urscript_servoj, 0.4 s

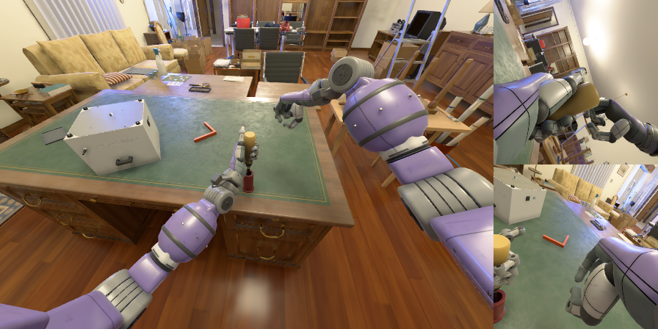R joints 92 20 -41 72 66 -72 -7, 656 -43 248, 0 21 -98, 74 65 14, 2, tips 18 35 106, 18 59 108, 6 43 74, -10 40 66. L joints 41 15 -30 92 36 14 84, 587 8 229, 38 -85 37, -90 -43 -6, 0, tips 66 -95 79, 21 -32 76, 5 -28 62, -11 -27 53. Torso joints 418. Base. Head 7 45. Camera 172 11 541, 70 9 -71, 13 -99 0
servoj([1.6034, 0.3547, -0.7108, 1.2492, 1.1534, -1.2587, -0.1139]) # right
rq_move(251) # right
set_thumb([0.018, 0.035, 0.106]) # right
set_index([0.018, 0.059, 0.108]) # right
set_middle([0.006, 0.043, 0.074]) # right
set_ring([-0.010, 0.040, 0.066]) # right
servoj([0.7186, 0.2640, -0.5302, 1.6065, 0.6225, 0.2373, 1.4732]) # left
rq_move(255) # left
set_thumb([0.066, -0.095, 0.079]) # left
set_index([0.021, -0.032, 0.076]) # left
set_middle([0.005, -0.028, 0.062]) # left
set_ring([-0.011, -0.027, 0.053]) # left
set_torso([0.418])
set_base([0.000, 0.000, 0.0000])
set_head([0.1307, 0.7903])

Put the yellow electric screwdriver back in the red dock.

servoj([1.6031, 0.3551, -0.7109, 1.2504, 1.1533, -1.2590, -0.1134]) # right
set_index([0.018, 0.059, 0.107]) # right
set_ring([-0.010, 0.040, 0.065]) # right
servoj([0.7231, 0.2725, -0.5514, 1.5746, 0.6191, 0.2713, 1.4831]) # left
set_thumb([0.064, -0.095, 0.080]) # left
set_index([0.021, -0.032, 0.073]) # left
set_middle([0.005, -0.029, 0.061]) # left
set_ring([-0.011, -0.029, 0.051]) # left
